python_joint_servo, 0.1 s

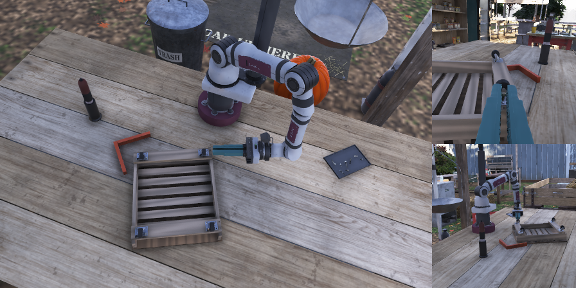R joints -60 64 110 -83 108 -37, 247 68 98, 33 -94 -8, -95 -32 -3, 6. Camera 806 200 986, -54 -13 -83, -33 94 7
arm.servo_j([-1.055, 1.118, 1.922, -1.454, 1.892, -0.650])
arm.gripper.move(0.006)

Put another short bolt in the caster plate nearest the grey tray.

arm.servo_j([-1.022, 1.153, 1.912, -1.467, 1.892, -0.665])
arm.gripper.move(0.000)
